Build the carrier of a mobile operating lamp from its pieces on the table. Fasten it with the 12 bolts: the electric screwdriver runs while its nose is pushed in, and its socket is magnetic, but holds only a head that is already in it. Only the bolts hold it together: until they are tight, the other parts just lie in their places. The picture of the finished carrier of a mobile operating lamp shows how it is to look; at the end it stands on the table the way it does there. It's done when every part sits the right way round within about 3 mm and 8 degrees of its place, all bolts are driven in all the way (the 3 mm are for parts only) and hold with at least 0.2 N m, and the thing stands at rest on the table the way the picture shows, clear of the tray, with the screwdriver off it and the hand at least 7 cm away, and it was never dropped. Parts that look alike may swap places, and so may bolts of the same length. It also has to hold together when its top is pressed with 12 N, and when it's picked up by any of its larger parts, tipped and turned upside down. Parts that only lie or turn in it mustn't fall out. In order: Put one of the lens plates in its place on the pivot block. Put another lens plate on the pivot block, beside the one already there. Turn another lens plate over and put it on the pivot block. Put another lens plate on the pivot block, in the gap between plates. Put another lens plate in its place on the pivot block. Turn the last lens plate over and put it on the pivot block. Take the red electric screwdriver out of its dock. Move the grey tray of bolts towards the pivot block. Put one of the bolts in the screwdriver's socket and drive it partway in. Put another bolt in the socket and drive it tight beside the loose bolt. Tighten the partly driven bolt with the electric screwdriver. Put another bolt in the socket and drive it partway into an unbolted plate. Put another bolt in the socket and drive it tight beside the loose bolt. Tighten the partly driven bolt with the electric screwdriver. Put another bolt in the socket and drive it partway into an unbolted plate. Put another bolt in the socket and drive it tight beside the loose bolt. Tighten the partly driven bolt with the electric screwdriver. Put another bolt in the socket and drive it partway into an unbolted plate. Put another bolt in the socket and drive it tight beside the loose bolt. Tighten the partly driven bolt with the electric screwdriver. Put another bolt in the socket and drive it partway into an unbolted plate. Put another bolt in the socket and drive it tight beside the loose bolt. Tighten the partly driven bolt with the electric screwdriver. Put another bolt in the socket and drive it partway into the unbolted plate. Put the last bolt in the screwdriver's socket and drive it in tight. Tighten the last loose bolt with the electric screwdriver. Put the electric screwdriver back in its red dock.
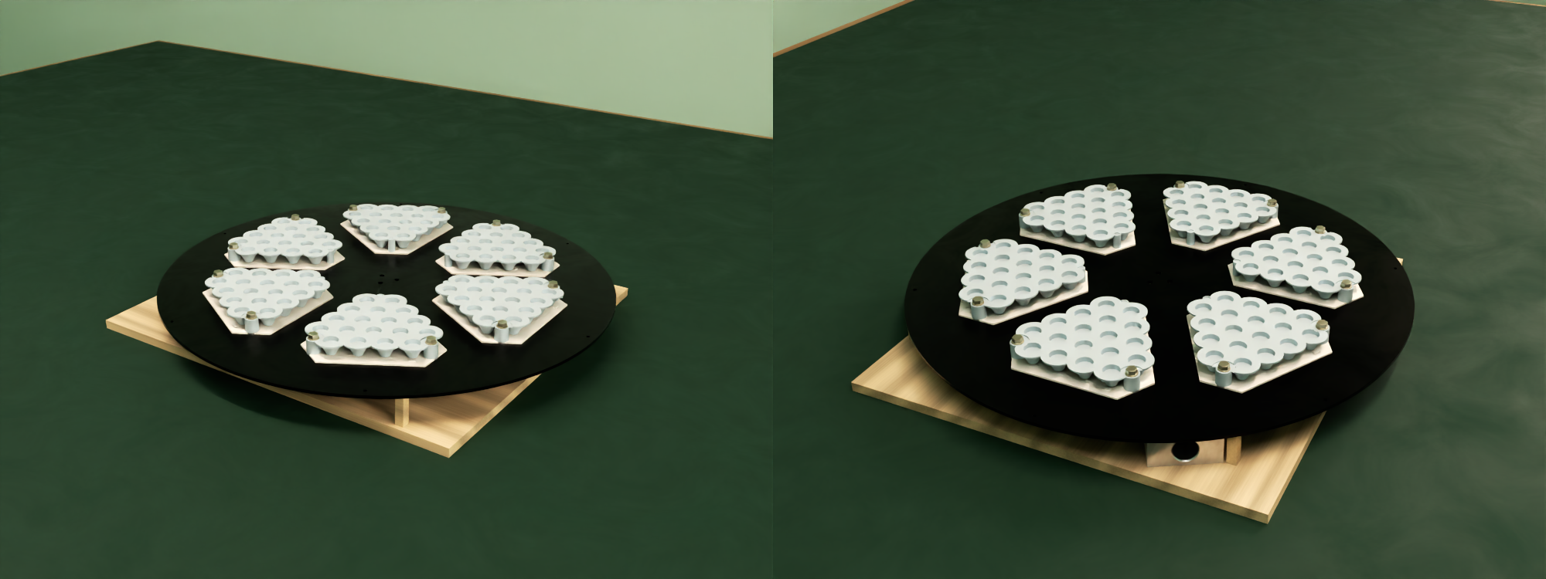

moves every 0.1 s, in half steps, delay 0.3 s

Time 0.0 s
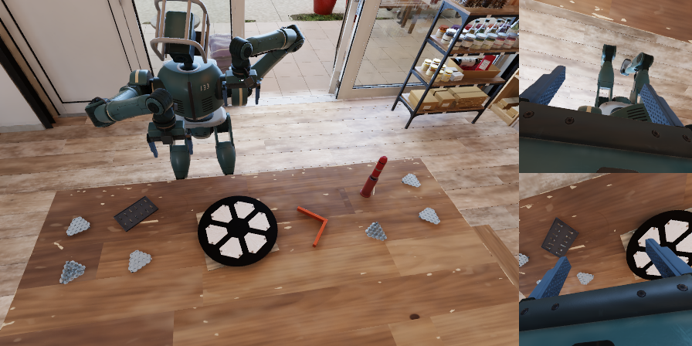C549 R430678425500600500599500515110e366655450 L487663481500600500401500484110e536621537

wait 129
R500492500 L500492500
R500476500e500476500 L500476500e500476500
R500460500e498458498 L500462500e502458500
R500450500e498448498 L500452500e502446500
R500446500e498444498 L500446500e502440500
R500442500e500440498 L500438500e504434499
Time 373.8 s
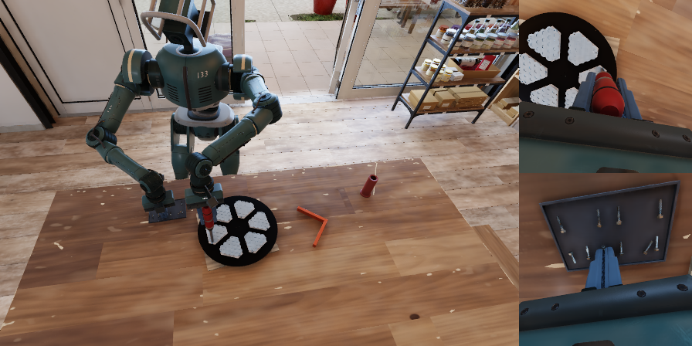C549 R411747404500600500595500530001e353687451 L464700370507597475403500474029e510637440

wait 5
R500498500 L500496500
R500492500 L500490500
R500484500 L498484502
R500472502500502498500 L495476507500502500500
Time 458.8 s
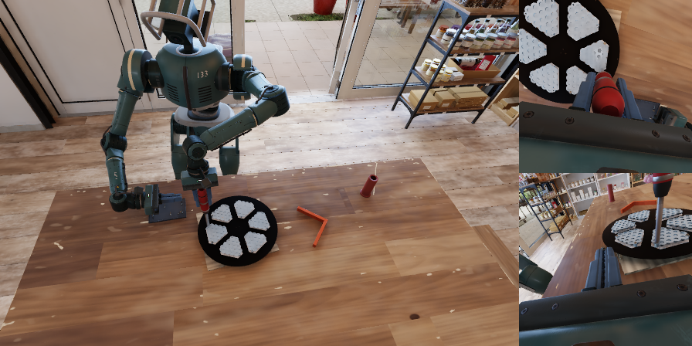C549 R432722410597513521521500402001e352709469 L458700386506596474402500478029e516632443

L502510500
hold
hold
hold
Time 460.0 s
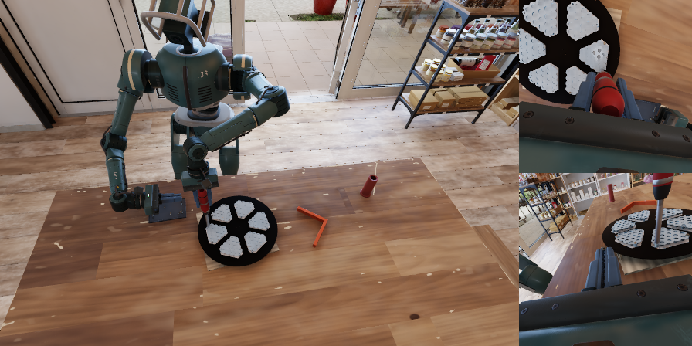C549 R432722410597513521521500402001e352709469 L458701386505596474402499478029e516632443

hold
hold
hold
hold
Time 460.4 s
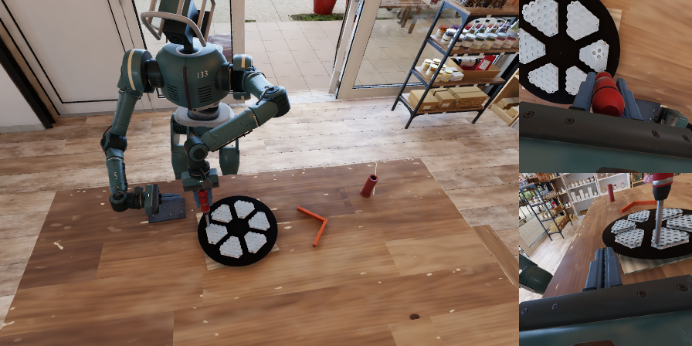C549 R432722410597513521521500402001e352709469 L459701386505596474402499478029e516632443

L500508500
hold
L500510502
hold
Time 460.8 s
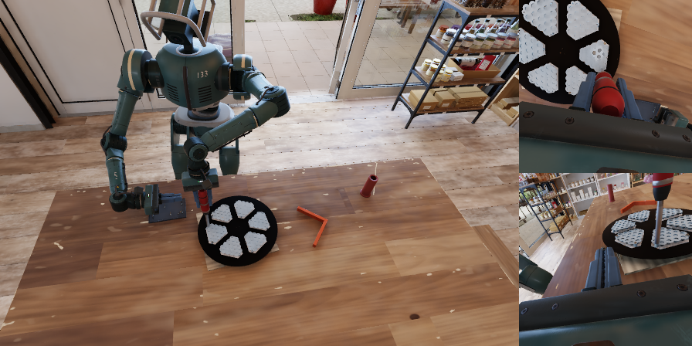C549 R432722410597513521521500402001e352709469 L459701386505596474402499478029e516633443

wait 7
L500506500
L500502500
L500498500502498500500
L500498500500492500500
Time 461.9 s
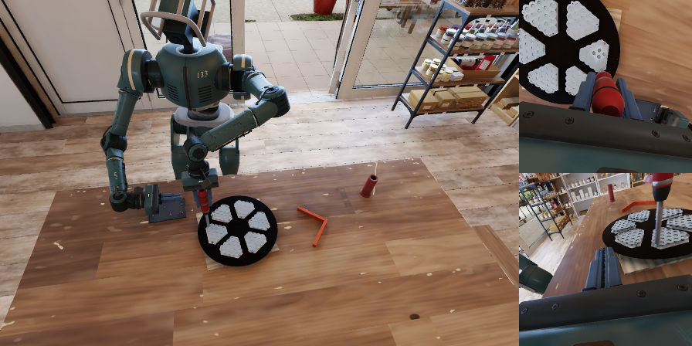C549 R432722410597513521521500402001e352709469 L458701386505596474402499478029e516632443

L500500500500490500500
L500496500
L500492500
L500488502
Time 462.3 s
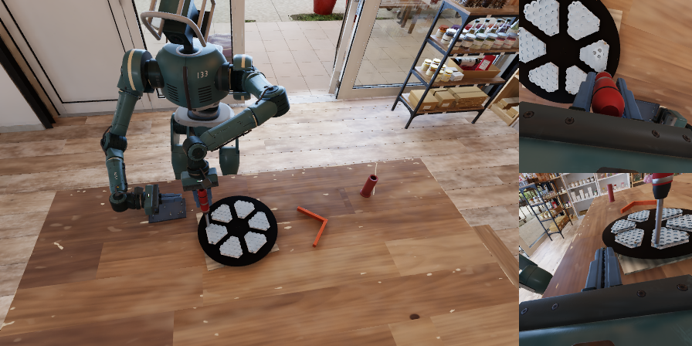C549 R432722410597513521521501402001e352709469 L458700386506596474403500476029e516632443

L500486502
hold
hold
hold
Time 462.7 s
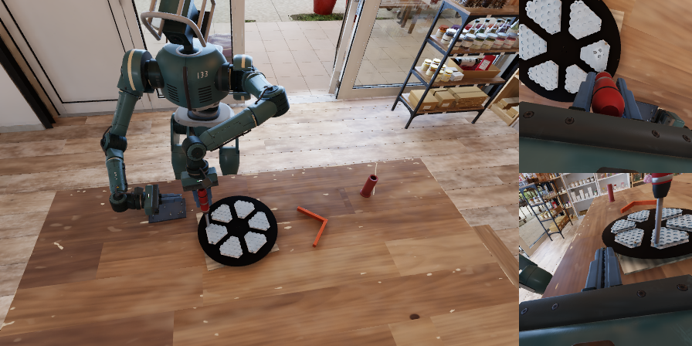C549 R432722410597513521521501402001e352709469 L458700386507596474404500473029e516632443

L500498500
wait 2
L500496500
L500492500
L498486500
L495478505500502500500
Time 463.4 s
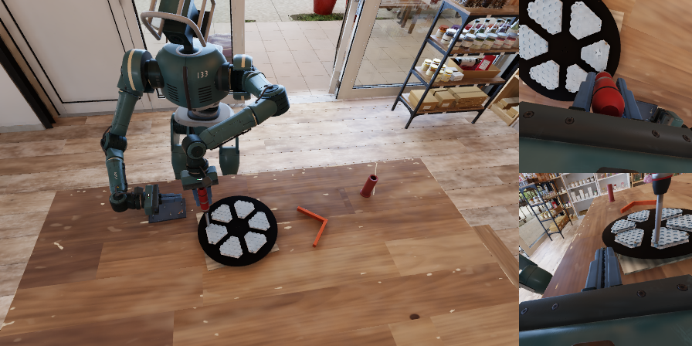C549 R432722410597513521521501402001e352709469 L459699386507596474404500473029e516631443

L488470511500508500500
L475462519502516500500
L461456531502526500500e491474506
L445458540502534500500
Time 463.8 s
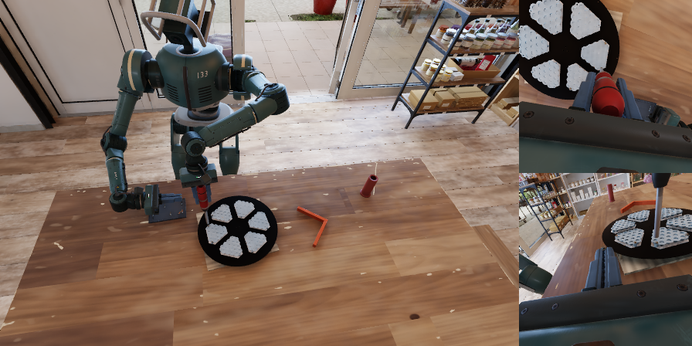C549 R432722410597513521521501402001e352709469 L458695387506596474403500475029e516630443

L438460544500540500500
L434464545500544500500
L432466545500542502500
L434472546500540502500
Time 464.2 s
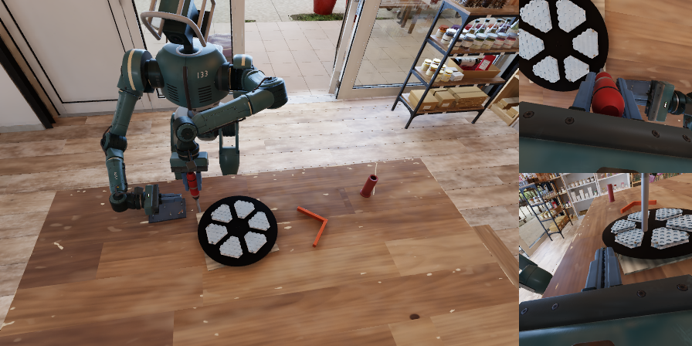C549 R432722410597513521521501402001e352709469 L448686394501597475400500496029e514625444

L443478542498536500500
L459486531498528500500
L475494519500518500500
L490502510
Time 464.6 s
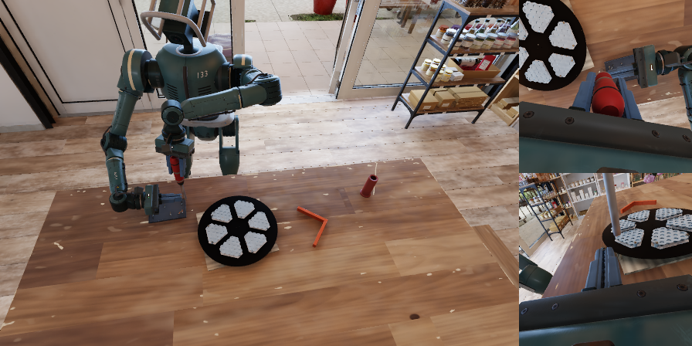C549 R432722410597513521521501402001e352709469 L434680404493597475404500527029e509623444

L497506505
hold
hold
hold
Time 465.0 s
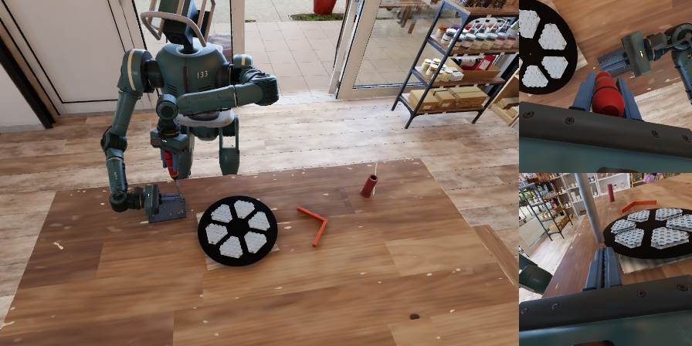C549 R432722410597513521521501402001e352709469 L429679408490597476408500538029e507622444

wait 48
L500502500
L500508500
L502512500e500498500
L502510502
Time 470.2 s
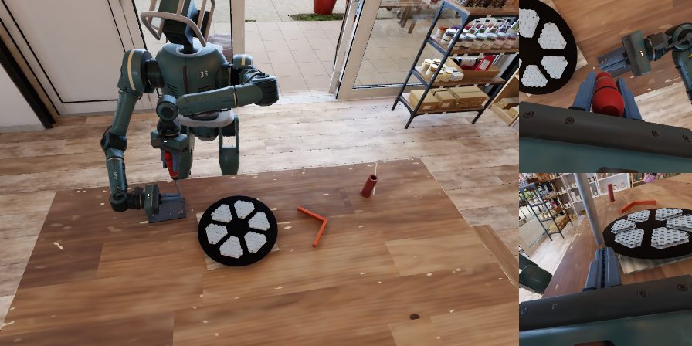C549 R432722410597513521521501402001e352709469 L429680408490597476407500538029e507623443

L502504502500482500500
R500496500 L504502499500456500500
L504502499500440500500
L506504499500436500500
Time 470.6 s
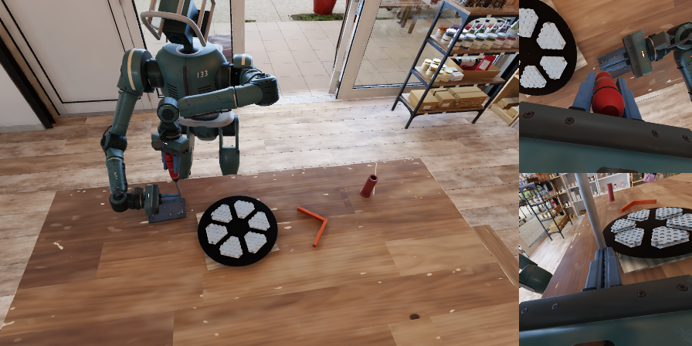C549 R432723410597514521521501402001e352709469 L430682408490596476407500536029e507622443

R500496500 L506504501500436500500
L506504501502436498500
L504504501502436498500e464486503
L504504501500436500500
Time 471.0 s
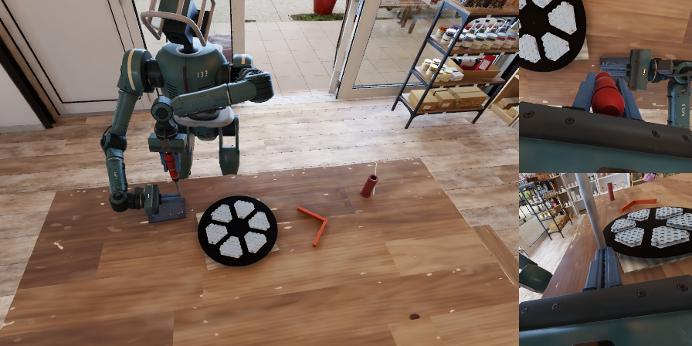C549 R432722410597514521521501402001e352709469 L431682408501597474400499493029e503620444

L505502503500436500500
L505502503500436500500
L502502502500454500500
hold
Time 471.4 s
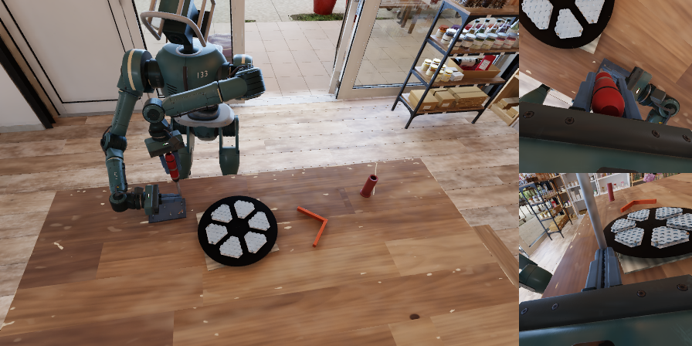C549 R431722410597514521521501402001e351709469 L432682408512597477412500452029e496617444

hold
L500502502500500500500
hold
hold
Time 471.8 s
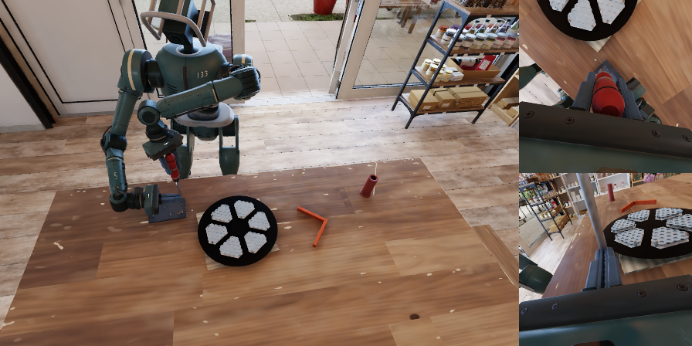C549 R432722410597514521521501402001e352709469 L432682408519597482432500426029e492617444

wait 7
R500498500500500498514
R500498500500500498506
hold
R500500500500500500500
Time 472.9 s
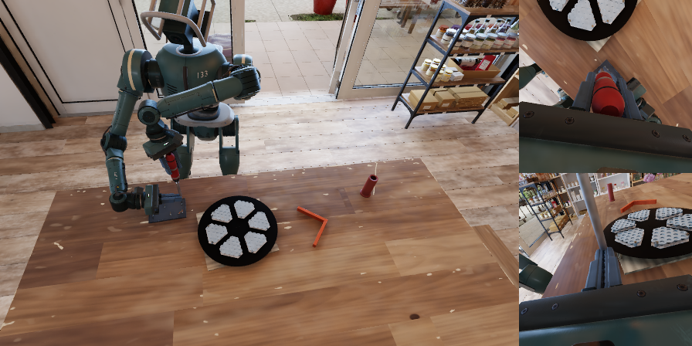C549 R432722410597514521521500402001e351709469 L432682409519597482432500426029e492617444

L500500500
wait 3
L500498500
hold
R498498500 L500494500
R496498499 L500488500
R491500498503500505503 L504480499
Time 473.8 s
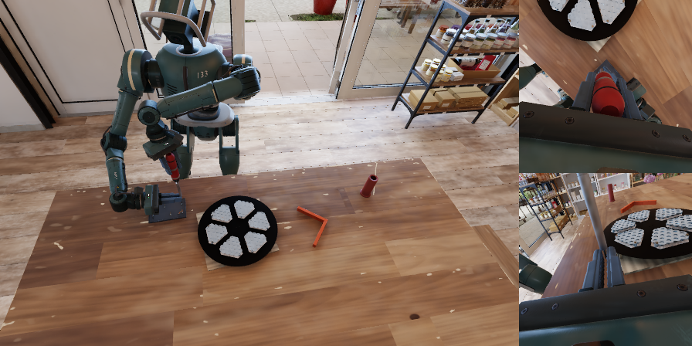C549 R432722410597513521521500402006e352709469 L432682408519597482432500426029e492617444

R483506497509502512500 L512472500500502500500
R482508500514504519500 L527476503500508500500
R482512504520506528500 L546484503500512500500
R481514506527512539500 L568496504502516500500e568492514
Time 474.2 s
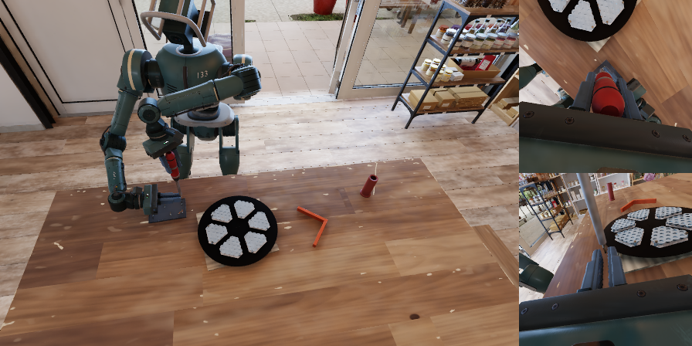C549 R430722410597515521521503402009e351708469 L433679408519597482432500426029e492616445

R481516506531516549500 L585510507502522500500
R481518508533518552500 L594518509500524500500
R483518506531522551500 L594518509500522500500
R483516506528526547500 L591516507502522500500
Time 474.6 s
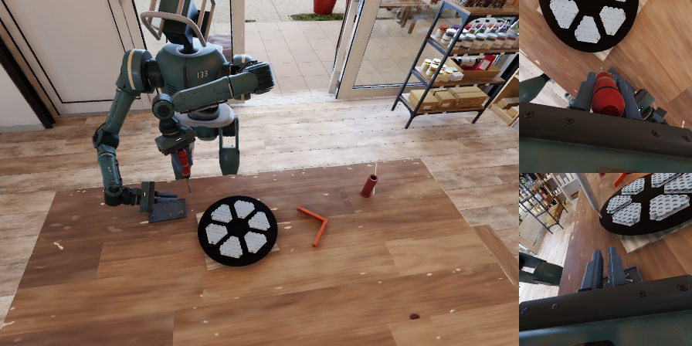C549 R426725410592535519511524403009e344705469 L445678409516597481425500434029e503614447

R483514506526528548500 L595514503502524500500e588518539
R481514506524532548500 L598514502500524500500
R479516506522536548500 L599514504500524500500
R477516507520538549500 L595516505500524500500
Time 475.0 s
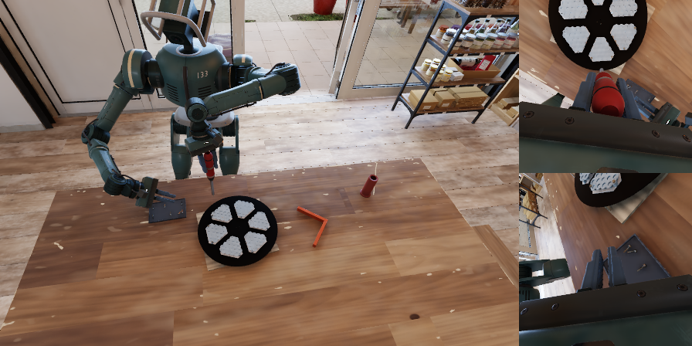C549 R423728412579560516486543411009e338697466 L463681410513597479415500447029e524618452

R477512509518540547500 L591514507500524498500
R477512509515540544500 L581516508500522498500e559530555
R477512509511542543500 L567522506500518498500
R477512507507544543500 L546526503500512500500
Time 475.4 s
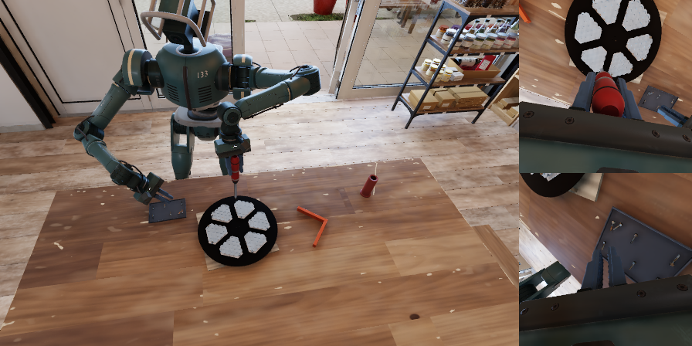C549 R417732413553584510443544431009e336690462 L487685410508597476406499466029e543624463

R477512507503546544500 L529530502500508500500
R479516506500544541500 L515528501
R483518508499538533500 L506518499
R487522505499528525500 L500508500
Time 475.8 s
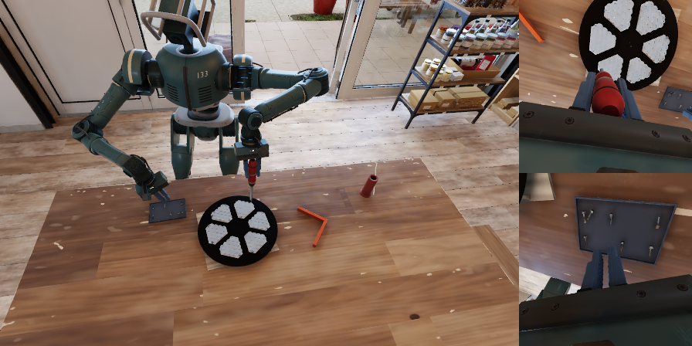C549 R413735415529596506416528454009e337686458 L499690411506597475403500477029e554631473

R491526504499518516500 L500502500
R495522503498510509500
R496518503
R498510500
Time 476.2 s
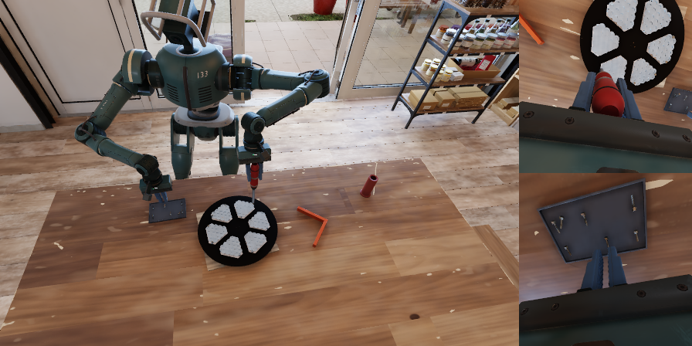C549 R408740416503600501402503481009e342685455 L501695411505597475402500478029e555633474

R500504500
hold
hold
R500500500
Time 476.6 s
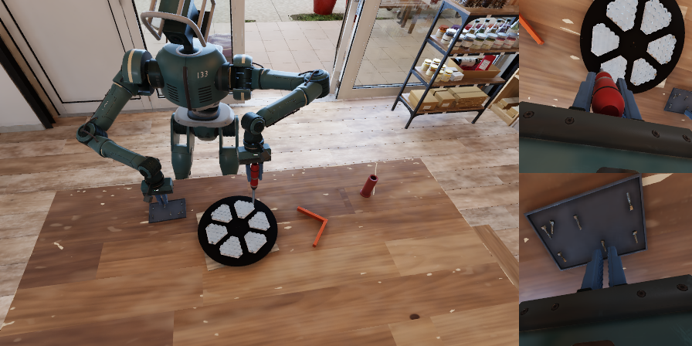C549 R408743417500600500401500484009e343686455 L501695411505597475402500478029e555634474

hold
hold
hold
hold
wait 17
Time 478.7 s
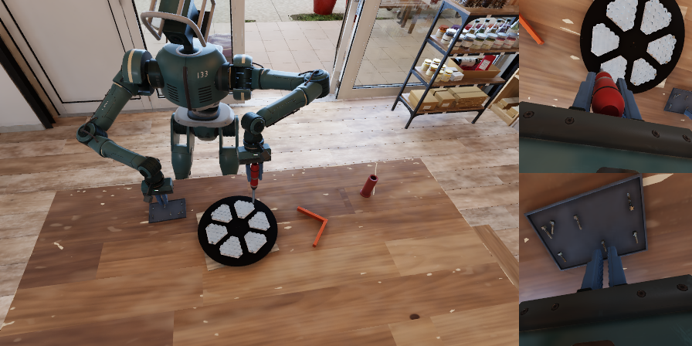C549 R408743417500600500401500484009e343686455 L501695411505597475402500478029e555633474

hold
hold
hold
hold
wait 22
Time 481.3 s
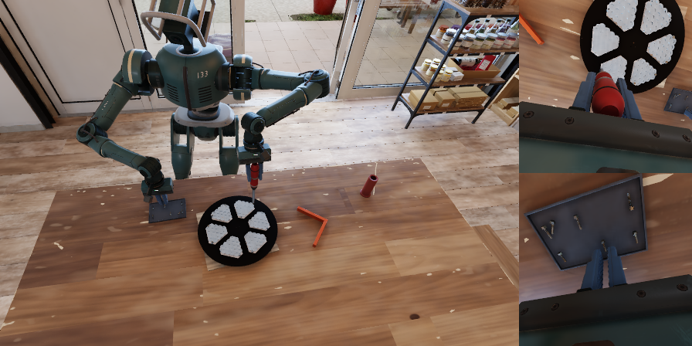C549 R408743417500600500401500484009e343686455 L501695411505597475402500478029e555633474

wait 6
L500500500
L500502498
L498504498
hold
L500502500
hold
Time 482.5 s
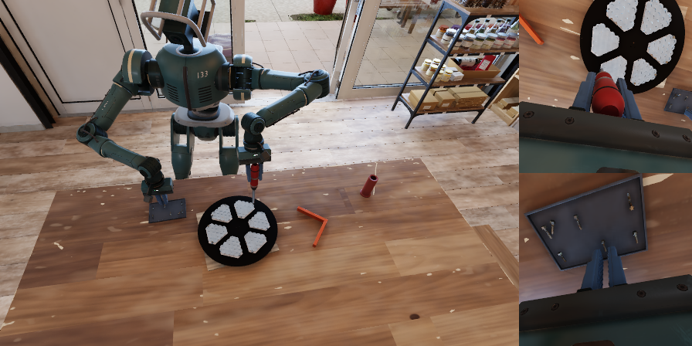C549 R408743417500600500401500484009e343686455 L501695411505597475402500478029e555634473

L500502502
L500502502
L500502500
L500502500
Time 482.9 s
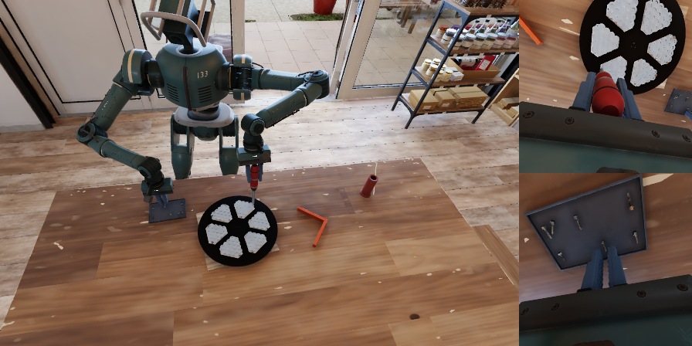C549 R408743417500600500401500484009e343686455 L501696411506597475402500478029e555634473

hold
hold
hold
hold
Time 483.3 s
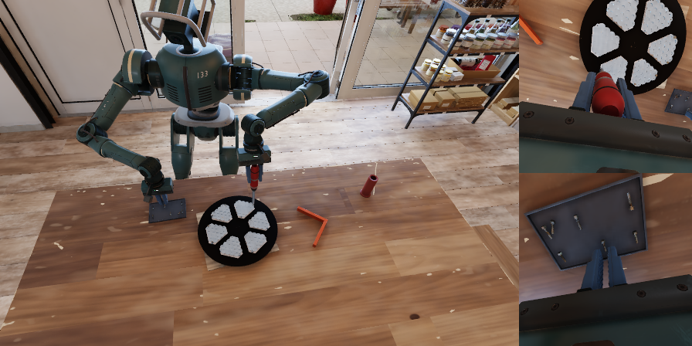C549 R408743417500600500401500484009e343686455 L501696411505597475402500478029e555634473

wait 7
L500500500
L500498500
hold
hold
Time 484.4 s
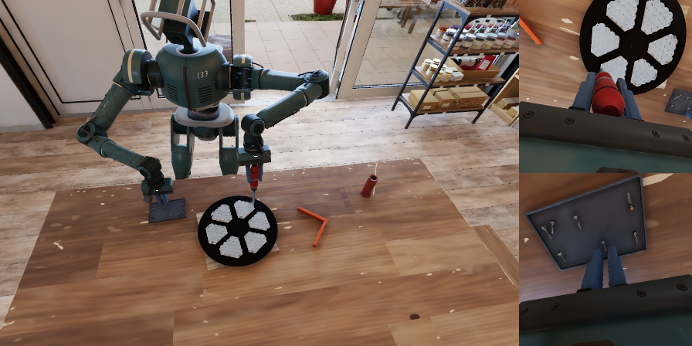C549 R408743417500600500401500484009e343686455 L501696411506597475402500478029e555634473

hold
L498500500
hold
L500502500
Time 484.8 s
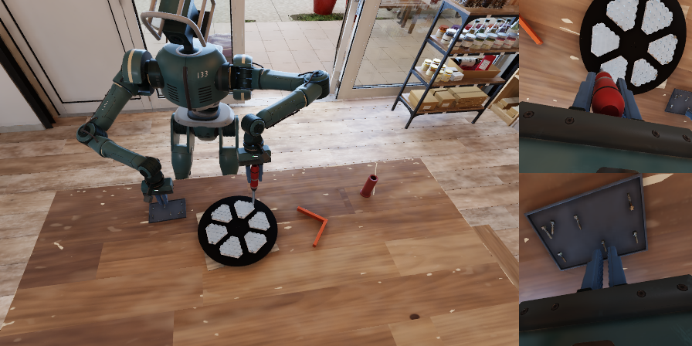C549 R408743417500600500401500484009e343686455 L501696411505597475402500478029e555634473

hold
hold
hold
hold
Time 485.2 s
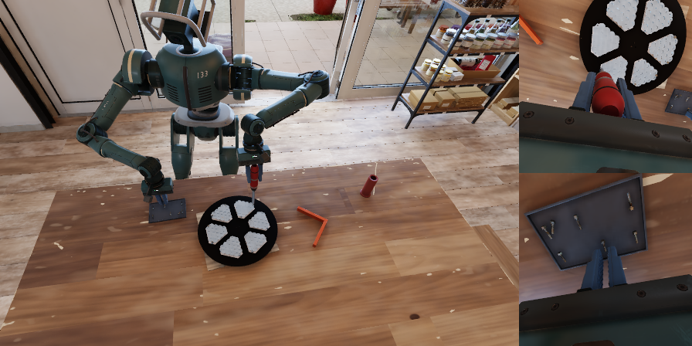C549 R408743417500600500401500484009e343686455 L501696411506597475402500478029e555634473

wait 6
L500498500
hold
L500496498
L498498498
hold
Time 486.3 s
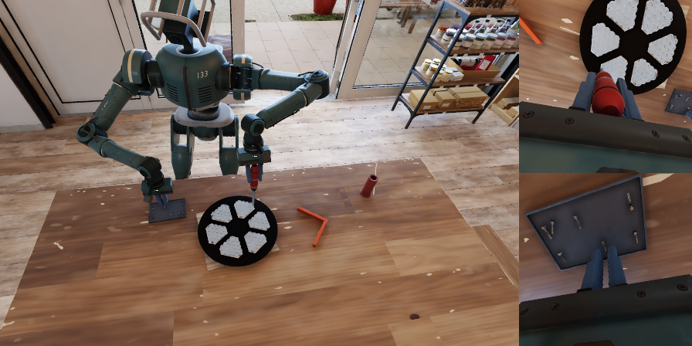C549 R408743417500600500401500484009e343686455 L501696411506597475402500478029e555634473

L498502500
hold
L498502500
hold
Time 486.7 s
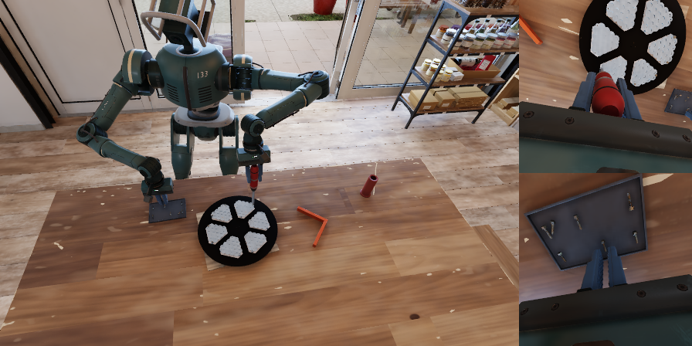C549 R408743417500600500401500484009e343686455 L501696411505597475402500478029e555634473

L500498500
hold
hold
hold
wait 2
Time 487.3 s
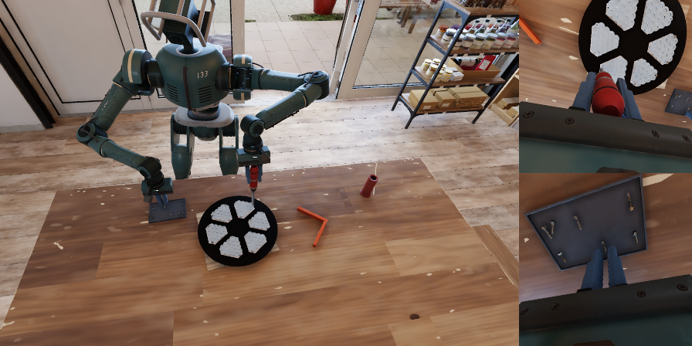C549 R408743417500600500401500484009e343686455 L501697411505597475402500478029e555634473

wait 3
L500502500
L502506498
L502506500
L500504500
L500504502
hold
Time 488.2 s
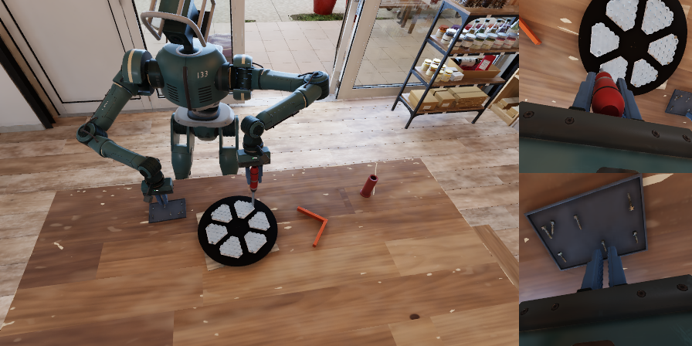C549 R408743417500600500401500484009e343686455 L501698410505597475402500478029e555635473

L500502502
hold
hold
hold
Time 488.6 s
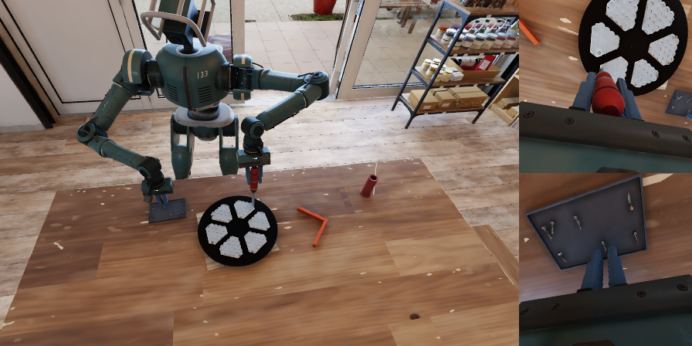C549 R408743417500600500401500484009e343686455 L501699410505597474402500478029e555635473

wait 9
L500502502
L501500504
L501500506
hold
hold
L502500502
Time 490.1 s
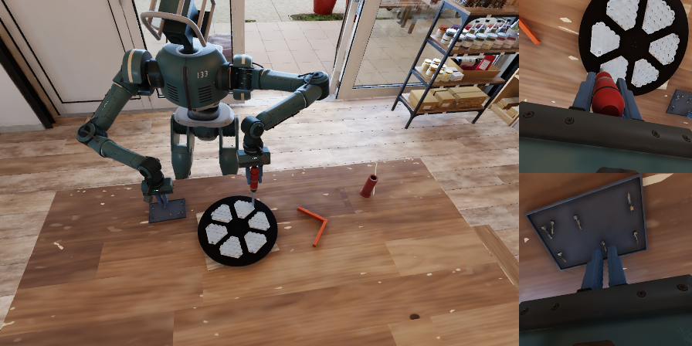C549 R408743417500600500401500484009e343686455 L501699411506596474402500478029e555635473

L502500500e498492500
L500500498
hold
L500500498
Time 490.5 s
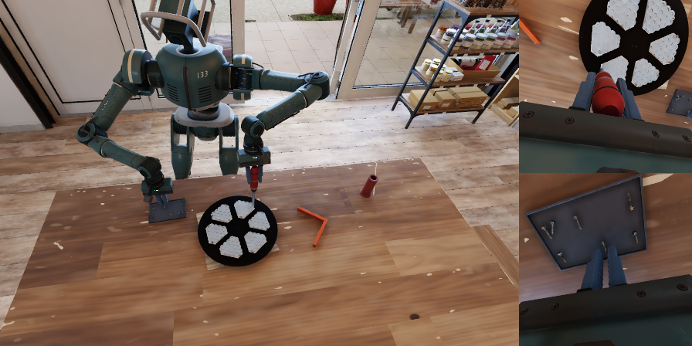C549 R408743417500600500401500484009e343686455 L501699411505596474402499478029e556635473

hold
hold
hold
hold
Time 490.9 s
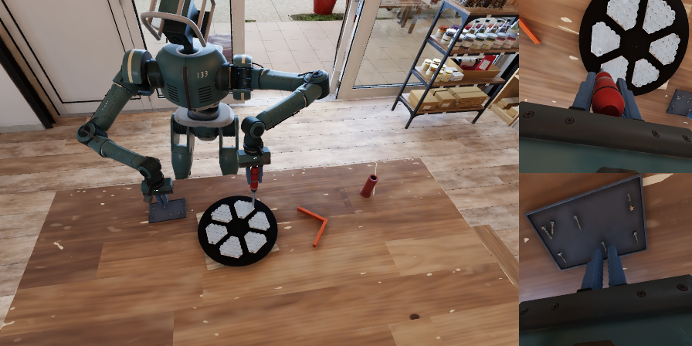C549 R408743417500600500401500484009e343687455 L501699411505597475402500478029e555634473

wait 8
R500502500 L500502500
R500504500500498500500 L500504502
R500508500 L500506502
R498512500500498500500 L500510502
